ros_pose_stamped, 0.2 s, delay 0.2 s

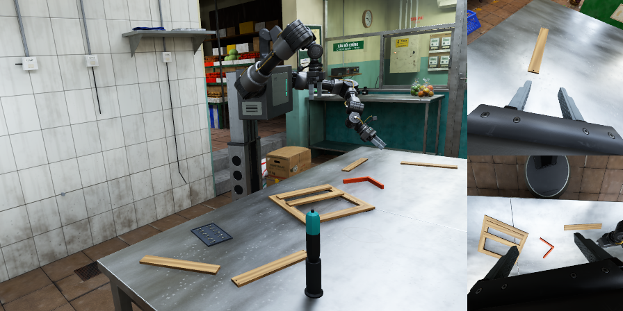R 368 -114 411, 0 0 -100, 0 100 0, 110. L 633 198 101, 76 -2 -65, -3 -100 0, 53. Base. Camera 930 -1794 588, -52 82 -25, 85 52 -7
right_pose: {position: {x: 0.3677, y: -0.1143, z: 0.4113}, orientation: {x: 0.002, y: -1.000, z: -0.002, w: 0.001}}
right_gripper: {position: 0.1100}
left_pose: {position: {x: 0.6332, y: 0.1975, z: 0.1013}, orientation: {x: 0.907, y: -0.013, z: 0.420, w: 0.005}}
left_gripper: {position: 0.0534}
base: {forward: 0.0000, left: 0.0000, turn_left: 0.000}

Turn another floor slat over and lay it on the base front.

right_pose: {position: {x: 0.3681, y: -0.1143, z: 0.4112}, orientation: {x: 0.002, y: -1.000, z: -0.002, w: 0.002}}
left_pose: {position: {x: 0.7010, y: 0.2251, z: 0.0748}, orientation: {x: 0.907, y: -0.013, z: 0.420, w: 0.005}}
left_gripper: {position: 0.0579}
